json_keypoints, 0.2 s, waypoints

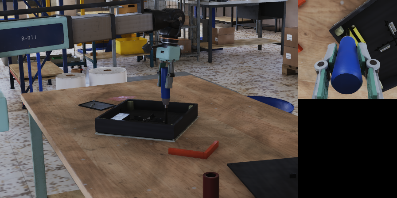R 723 159 204, -15 -4 -99, -24 97 -1, 31. Base. Camera 16 -1396 583, 37 90 -25, 92 -39 -2
{"arm": {"points": [741.1, 164.8, 322.2, 729.1, 134.5, 203.9, 716.7, 184.3, 203.5]}, "base": [0.0, 0.0, 0.000]}

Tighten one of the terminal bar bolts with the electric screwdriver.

{"arm": {"points": [740.9, 164.5, 323.8, 727.8, 139.1, 205.4, 717.8, 179.4, 205.2]}, "base": [0.0, 0.6, 0.000]}
